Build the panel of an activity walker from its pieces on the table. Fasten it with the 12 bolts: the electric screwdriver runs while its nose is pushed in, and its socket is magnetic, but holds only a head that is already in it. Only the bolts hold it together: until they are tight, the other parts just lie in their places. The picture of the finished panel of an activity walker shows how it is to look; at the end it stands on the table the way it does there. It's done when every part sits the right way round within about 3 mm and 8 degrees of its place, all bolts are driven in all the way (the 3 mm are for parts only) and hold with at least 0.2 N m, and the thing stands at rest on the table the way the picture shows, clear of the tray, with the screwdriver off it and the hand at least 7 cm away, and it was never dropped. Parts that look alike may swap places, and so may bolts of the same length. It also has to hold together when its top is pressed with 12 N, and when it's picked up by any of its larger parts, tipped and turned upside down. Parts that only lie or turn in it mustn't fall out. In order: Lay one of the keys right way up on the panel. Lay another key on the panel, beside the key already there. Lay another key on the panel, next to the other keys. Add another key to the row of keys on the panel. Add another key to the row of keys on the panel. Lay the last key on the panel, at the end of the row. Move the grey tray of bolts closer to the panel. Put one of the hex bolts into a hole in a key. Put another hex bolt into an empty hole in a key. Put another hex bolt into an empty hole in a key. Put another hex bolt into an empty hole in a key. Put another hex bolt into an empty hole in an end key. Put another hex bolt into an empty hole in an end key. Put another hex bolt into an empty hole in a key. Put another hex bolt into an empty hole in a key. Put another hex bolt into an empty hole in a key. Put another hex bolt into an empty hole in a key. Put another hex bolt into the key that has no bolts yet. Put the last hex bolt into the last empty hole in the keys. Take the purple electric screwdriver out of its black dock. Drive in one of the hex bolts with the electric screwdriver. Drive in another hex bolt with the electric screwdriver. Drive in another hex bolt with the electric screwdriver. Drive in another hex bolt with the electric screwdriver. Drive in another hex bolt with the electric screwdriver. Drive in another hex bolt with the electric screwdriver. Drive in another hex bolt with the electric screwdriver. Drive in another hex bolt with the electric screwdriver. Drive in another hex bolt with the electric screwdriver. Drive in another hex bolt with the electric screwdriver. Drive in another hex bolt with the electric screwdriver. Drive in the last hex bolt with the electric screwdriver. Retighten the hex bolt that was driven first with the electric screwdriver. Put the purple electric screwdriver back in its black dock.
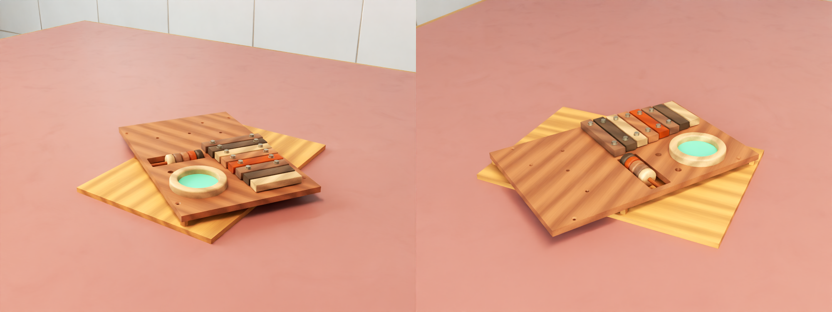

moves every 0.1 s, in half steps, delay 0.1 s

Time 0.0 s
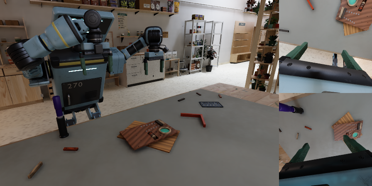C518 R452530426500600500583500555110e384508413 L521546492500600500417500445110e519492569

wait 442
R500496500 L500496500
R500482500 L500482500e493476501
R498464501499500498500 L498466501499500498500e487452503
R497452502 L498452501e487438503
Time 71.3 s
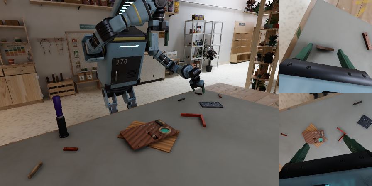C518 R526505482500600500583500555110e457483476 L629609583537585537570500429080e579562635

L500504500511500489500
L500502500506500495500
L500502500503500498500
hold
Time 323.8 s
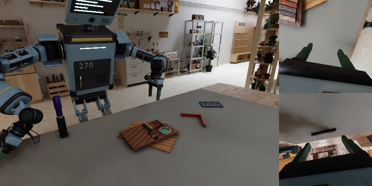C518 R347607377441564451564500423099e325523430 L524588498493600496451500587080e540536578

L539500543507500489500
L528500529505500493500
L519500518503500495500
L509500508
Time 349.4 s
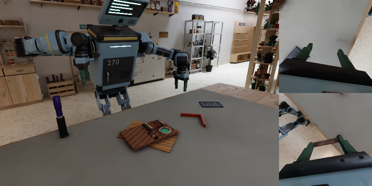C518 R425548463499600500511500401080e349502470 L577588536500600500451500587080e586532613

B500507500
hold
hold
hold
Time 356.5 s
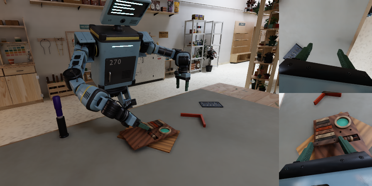C518 R502604437569562538549500413080e408544461 L579588537500600500451500587080e587531614

R500506500
R500510500
R500512500
R500512500
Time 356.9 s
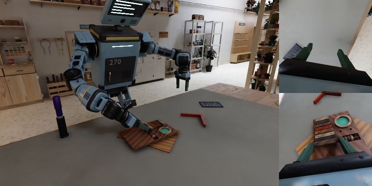C518 R502606437569562538549500413080e409545462 L579588537500600500451500587080e587531614

R500510500
R500508500
R499506498
hold
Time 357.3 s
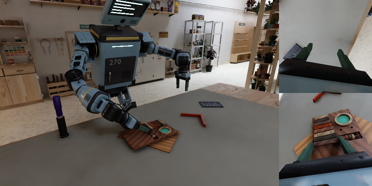C518 R502608437569562538549500413080e410546462 L579588537500600500451500587080e587531614

hold
hold
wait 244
R500502500500500500514
R500502500500500500505
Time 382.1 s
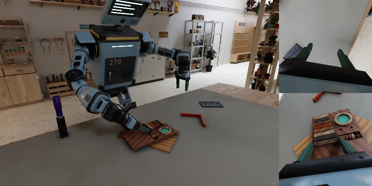C518 R502608437569561538549500413080e410546462 L579588537500600500451500587080e587531614

hold
R501498502
R501494502
R500488500
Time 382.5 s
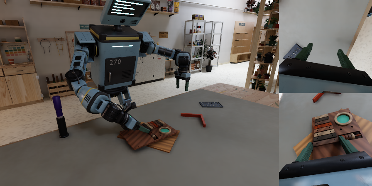C518 R502608437569561538549500413085e410546462 L579588537500600500451500587080e587531614

R497482500498500501500
R490472503498500504500
R481462508497500505500
R466456512495500509500e444456481
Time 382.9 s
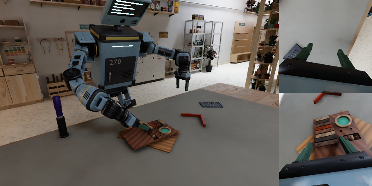C518 R501603437568563538548500413085e404542460 L579588537500600500451500587080e587531614

R451450518494500515500
R439446523492500519500
R429446526489498521500
R423444528487498523500
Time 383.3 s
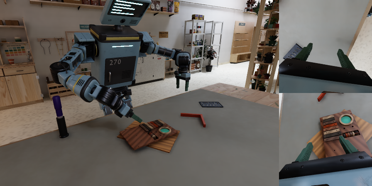C518 R489592441560573533548500412085e388529456 L579588537500600500451500587080e587531614

R420444530487500526500
R420446530487500526500
R420446530487498526500
R418444529489498524500
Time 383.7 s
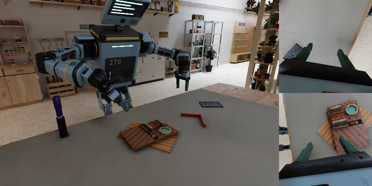C518 R472580448545586524548499412085e373516458 L579588537500600500451500587080e587532614

R420444528489500524500
R421444529488500527500
R421444529488498527500
R421442529487498526500
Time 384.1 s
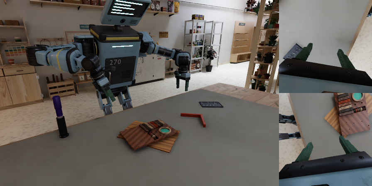C518 R454568454529595516548500413085e362509463 L579588537500600500451500587080e587532614

R420444530487500526500
R421446529489500524500
R429448526490498523500
R438456521492498522500
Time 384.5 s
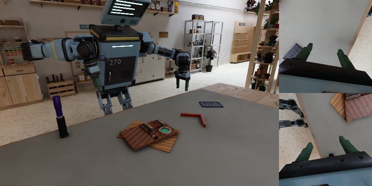C518 R437556461512599506549499413085e353504468 L579588537500600500451500587080e587531614

R450466514494500518500
R466476509494500512500
R479482506496500508500
R491492505
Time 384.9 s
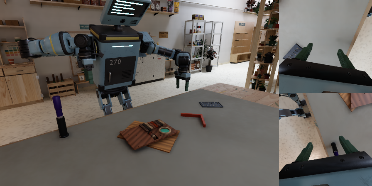C518 R427549464501600500549500413085e350503471 L579588537500600500451500587080e587532614

R498498501
hold
hold
hold
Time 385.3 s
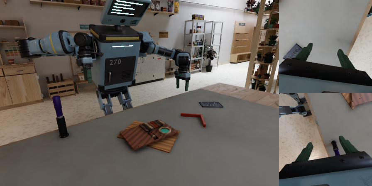C518 R426548464500600500549500413085e350503471 L579588537500600500451500587080e587532614

hold
B502498500
B509493500
B519485500
B528478500
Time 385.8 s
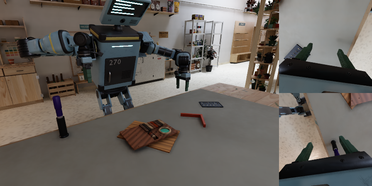C518 R426548460500600500549500413085e350503466 L578588533500600500451500587080e587531609

B532474500
B531475500
B523482500
B512491500
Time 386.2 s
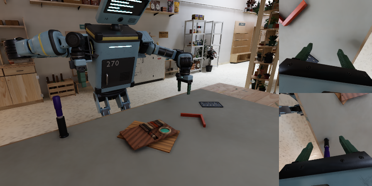C518 R424549441500600501549501413085e348503449 L577588515500600501451500587080e585532592

hold
hold
hold
hold
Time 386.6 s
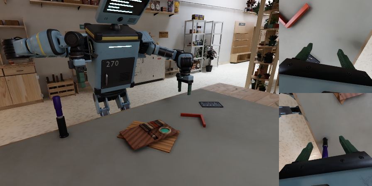C518 R425548442500600500549500413085e348503449 L577588516500600500451500587080e585531592

hold
hold
hold
hold
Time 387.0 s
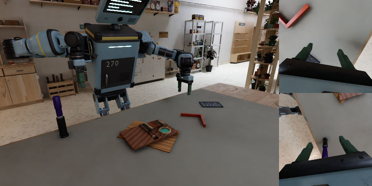C518 R425548442500600500549500413085e348503449 L577588515500600500451500587080e585532592

hold
hold
hold
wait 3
L503500500500498500528
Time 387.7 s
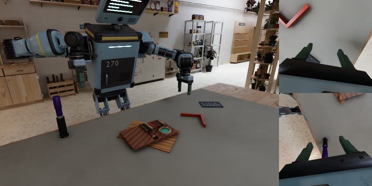C518 R425548442500600500549500413085e348503448 L577588515500600500451500587080e585532592

L506502501500494500500
L510504503500486500500
L515504503500478500500
L522506503500468500500
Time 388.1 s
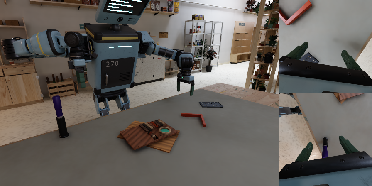C518 R425548442500600500549500413085e348503448 L579589516500600500442500582108e585532592

L530508502500460500500
L534510504500456500500
L537510504500452500500
L537510504500450500500
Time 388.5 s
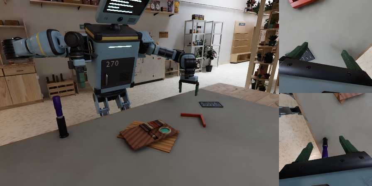C518 R425548442500600500549500413085e348503448 L586591517500600501419500558108e585532593

L537510504500450500500
L538510506500450500500
L538510506500450500500
L537508504500450500500
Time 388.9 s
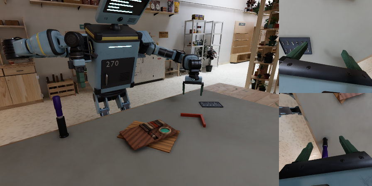C518 R425548442500600500549500413085e348503448 L593593518500600501404499528108e585533594

L537508504499452498500
L537506504499452498500
L535506506500450500500
L537506504500450500500
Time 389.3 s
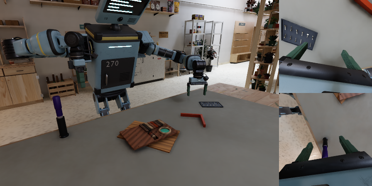C518 R425548442500600500549500413085e348503448 L601594519500600500401500490108e584533594

L537504504500450500500e502496493
L537504504500450500500
L538506506500450500500
L537510504500452500500
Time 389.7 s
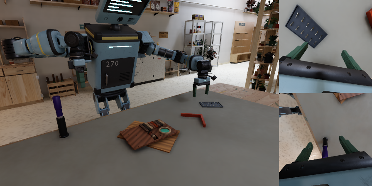C518 R425548442500600500549500413085e348503449 L609595520499600500412500453108e585533593

L537510504502452499500
L537512504502450499500
L537514504499450498500
L537516504499450498500
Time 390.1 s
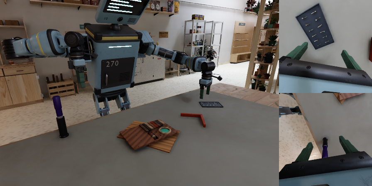C518 R425548442500600500549500413085e348503448 L619598521500600500440500420108e584535589

L535518506500452500500
L535518506500454500500
L534518504500456500500
L527518502500462500500
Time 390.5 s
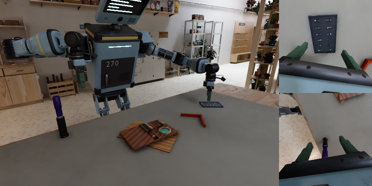C518 R425548442500600500549500413085e348503449 L625602522499600500468500405108e584537587

L522520503499468498500
L517518502499478498500
L510516503502488499500
L504512499502494499500
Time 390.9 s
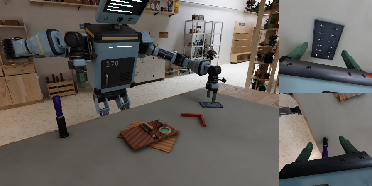C518 R425548442500600500549500413085e348503448 L630606523500600500489500401108e583539583

L502510499
L500506500
hold
hold
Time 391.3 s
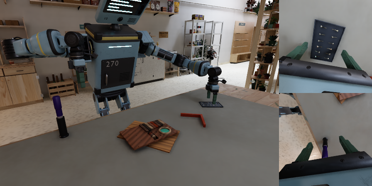C518 R425548442500600500549500413085e348503448 L630608523500600500490500400108e583540582

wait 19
L500502500
L500506500
L501512502
L501518502
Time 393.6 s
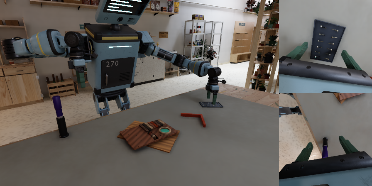C518 R425548442500600500549500413085e348503449 L630609523500600500490500400108e582540582

L500520500
L500522500
L500520500
L500516500
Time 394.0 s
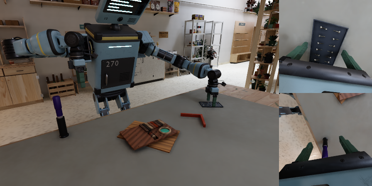C518 R425548442500600500549500413085e348503449 L630614523500600500490500400108e582542580

L501510502
L500506500
hold
hold
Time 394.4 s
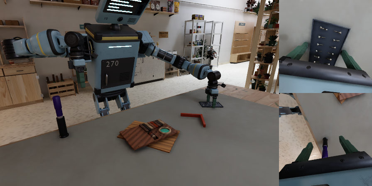C518 R425548442500600500549500413085e348503449 L630615523500600500490500400108e581543580

L500500500500500500471
hold
hold
hold
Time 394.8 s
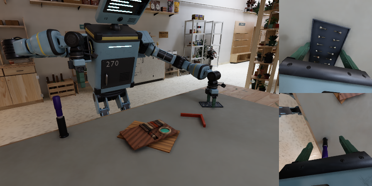C518 R425548442500600500549500413085e348503449 L630615523500600501490501400096e581543580

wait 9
L500498500
L500492500
L500484500
L500472500e509482508
L502458499
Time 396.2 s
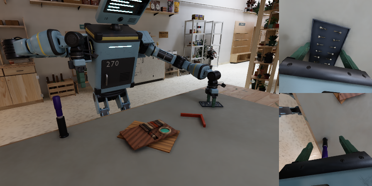C518 R425548442500600500549500413085e348503448 L630613523500600501490501400096e582541581

L502444499
L500438500
L500442500
L500450500
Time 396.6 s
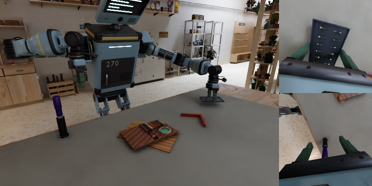C518 R425548442500600500549500413085e348503448 L630602523500600501490501400096e584537583

L500458500
L500470500
L500482500
hold
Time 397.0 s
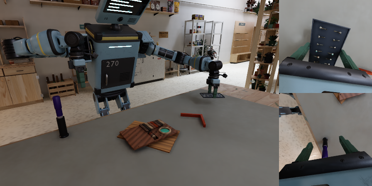C518 R425548442500600500549500413085e348503448 L630596523500600501490501400096e585535584

hold
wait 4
B500498500
B500493500
B500487500
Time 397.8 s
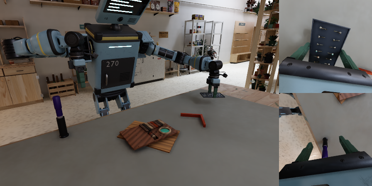C518 R425548442500600500549500413085e347503448 L630597523500600500490500400096e584535584

B500481500
B500476500
B500472500
B500469500
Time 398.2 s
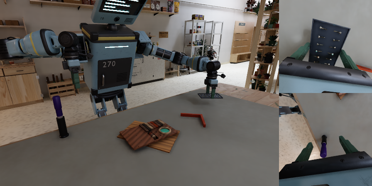C518 R418548437500600500549500413085e342503444 L624597519500600500490500400096e578535580

L497492500 B500467500
B500465500
B500465499
B500467499
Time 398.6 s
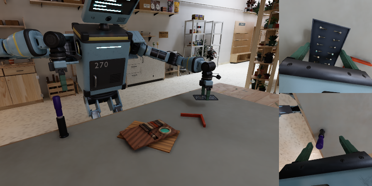C518 R404548428500600500549500413085e326503434 L610596509500600501490501400096e562535570

B500470500
B500474500
B500478500
B500483500
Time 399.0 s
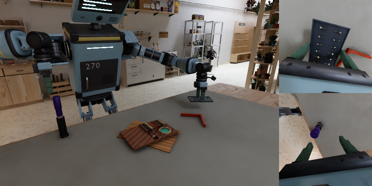C518 R394548422500600500549500413085e318503429 L600596503500600501490501400096e554535564

B500489500
hold
hold
hold
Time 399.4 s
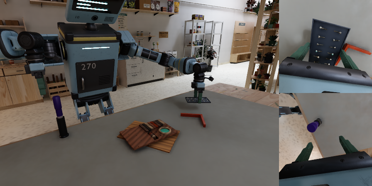C518 R390548419500600500549500413085e314503426 L596596500500600501490501400096e550535562

hold
hold
hold
hold
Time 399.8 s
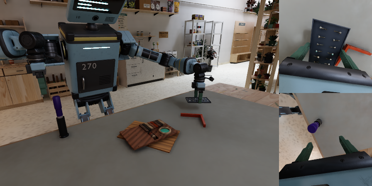C518 R390548419500600500549500413085e314503426 L596596500500600501490501400096e550535562

hold
hold
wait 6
L498492501
L500488500
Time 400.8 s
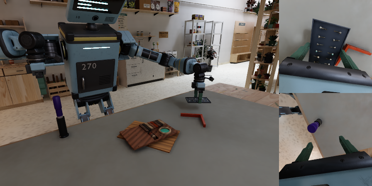C518 R390548419500600500549500413085e314503426 L596596500500600501490501400096e550535562

L500480500
L500472500
L496466501500502500500
L490462500500508500500
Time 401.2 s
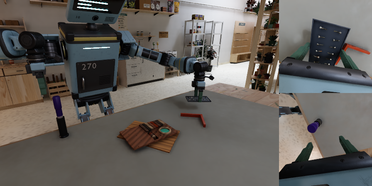C518 R390548419500600500549500413085e314503426 L596593500500600501490501401096e551534562

L479468499500516500500
L470476501500522500500
L457488504500532500500
L447498504500540500500
